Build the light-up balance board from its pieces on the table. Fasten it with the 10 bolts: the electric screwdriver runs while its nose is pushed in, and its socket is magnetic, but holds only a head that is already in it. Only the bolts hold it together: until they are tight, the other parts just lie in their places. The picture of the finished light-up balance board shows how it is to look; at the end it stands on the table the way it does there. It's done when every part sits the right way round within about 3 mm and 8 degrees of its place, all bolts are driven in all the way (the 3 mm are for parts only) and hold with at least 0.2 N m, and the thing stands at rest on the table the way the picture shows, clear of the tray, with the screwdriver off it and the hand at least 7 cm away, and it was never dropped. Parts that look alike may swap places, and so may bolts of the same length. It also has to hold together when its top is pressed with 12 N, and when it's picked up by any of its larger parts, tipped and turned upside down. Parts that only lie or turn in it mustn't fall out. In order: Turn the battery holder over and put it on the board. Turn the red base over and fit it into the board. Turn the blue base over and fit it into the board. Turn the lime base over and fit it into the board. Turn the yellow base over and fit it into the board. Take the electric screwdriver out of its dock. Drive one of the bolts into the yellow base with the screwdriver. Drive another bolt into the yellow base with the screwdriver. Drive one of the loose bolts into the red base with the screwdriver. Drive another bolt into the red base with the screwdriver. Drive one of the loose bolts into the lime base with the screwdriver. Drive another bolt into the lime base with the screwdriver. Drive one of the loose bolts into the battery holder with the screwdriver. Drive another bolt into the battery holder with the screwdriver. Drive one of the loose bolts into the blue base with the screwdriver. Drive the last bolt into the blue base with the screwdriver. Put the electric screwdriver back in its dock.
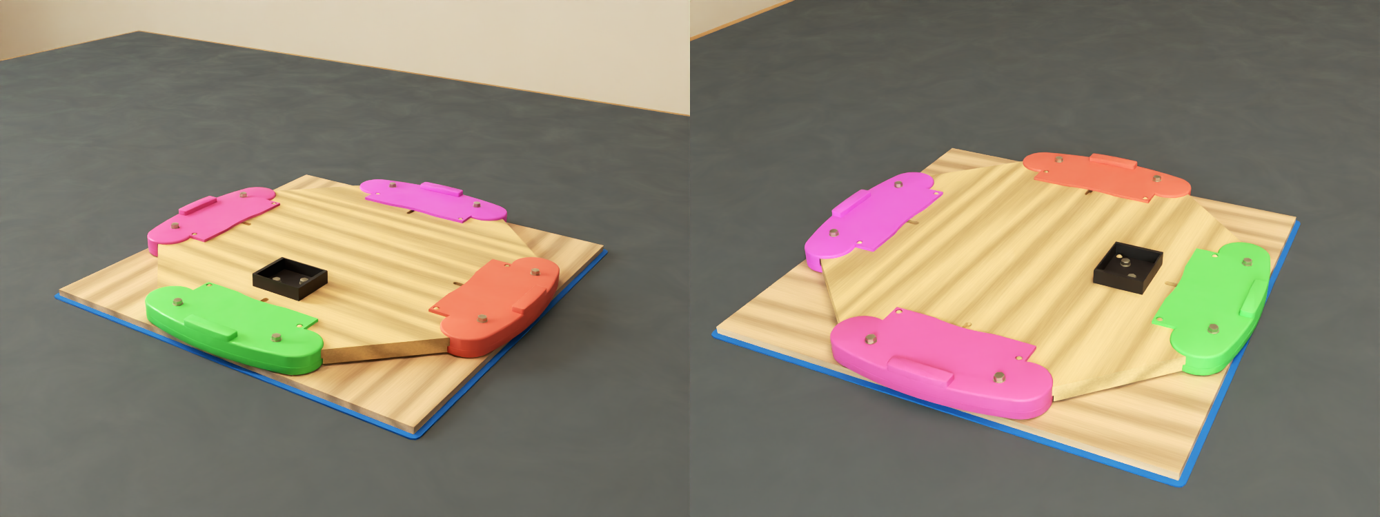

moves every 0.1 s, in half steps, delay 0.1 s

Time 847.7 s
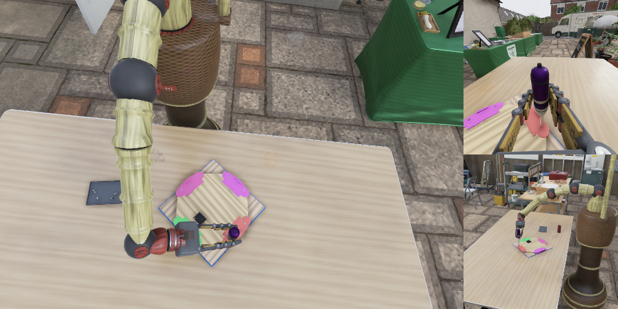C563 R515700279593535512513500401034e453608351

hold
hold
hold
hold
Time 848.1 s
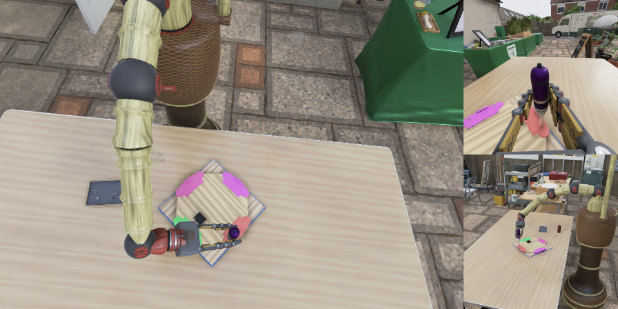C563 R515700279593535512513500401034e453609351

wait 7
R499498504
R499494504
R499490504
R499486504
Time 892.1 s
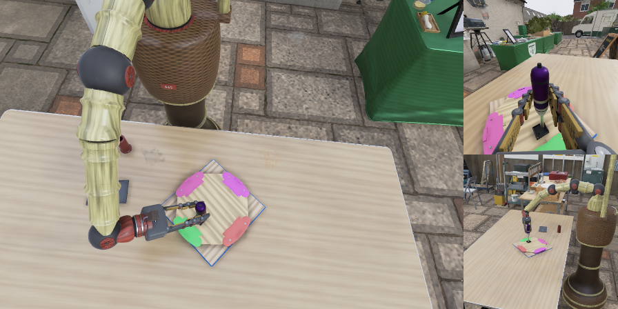C563 R489698297588535531533500406034e439602353

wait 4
R499498502
R499500504
R499502504
R499500502
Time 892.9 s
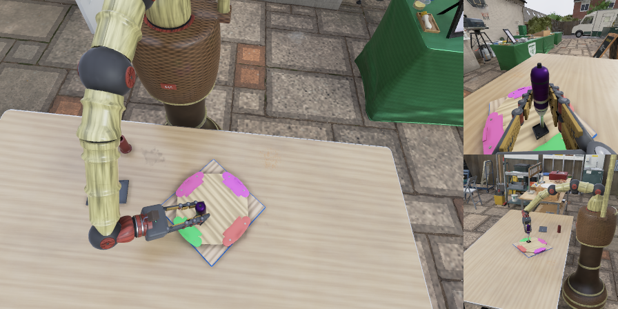C563 R489699297588535531533500406034e439603353

R499504502
hold
R499504504
hold
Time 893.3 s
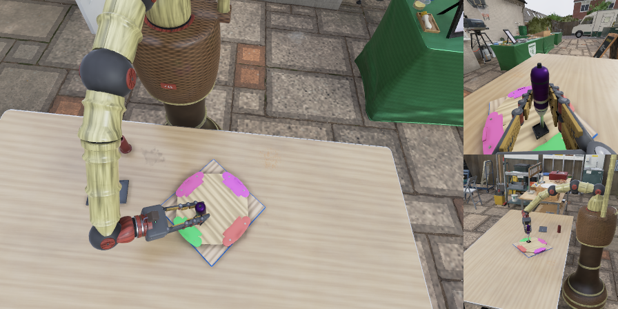C563 R489700297588535531533500406034e439604353

hold
hold
hold
hold
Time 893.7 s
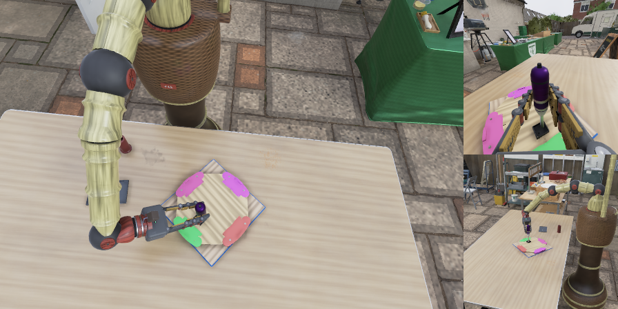C563 R489700297589535531533500406034e439604353

hold
hold
R501502504
hold
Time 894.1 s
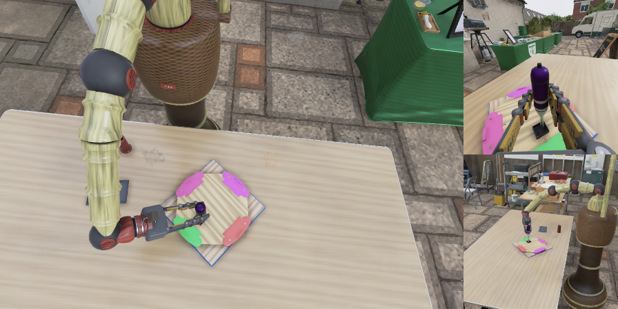C563 R489700297588535531533500406034e439604353

hold
hold
hold
hold
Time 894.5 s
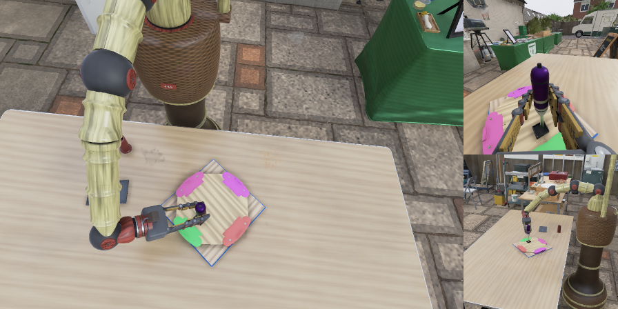C563 R489700297588535531533500406034e439605353

hold
hold
hold
R499502504
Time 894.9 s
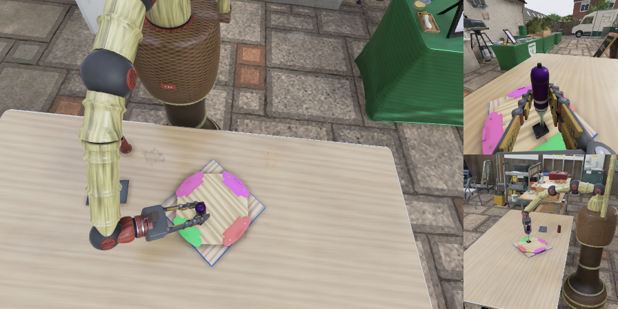C563 R489700297588535531533500406034e439605353

hold
hold
hold
hold
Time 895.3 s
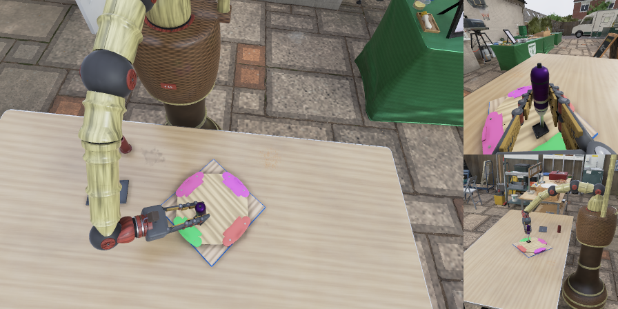C563 R489700297588535531533500406034e439605353

hold
hold
hold
hold
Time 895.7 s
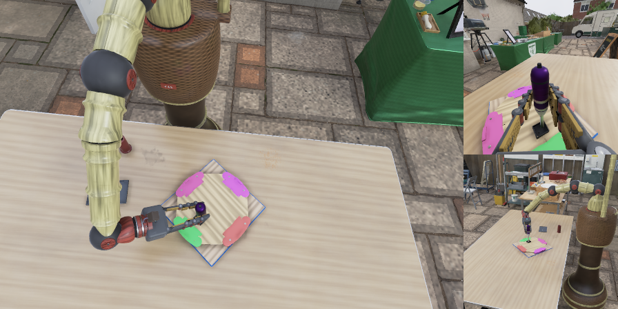C563 R489700297588535531533500406034e439605353

R499502504
hold
hold
hold
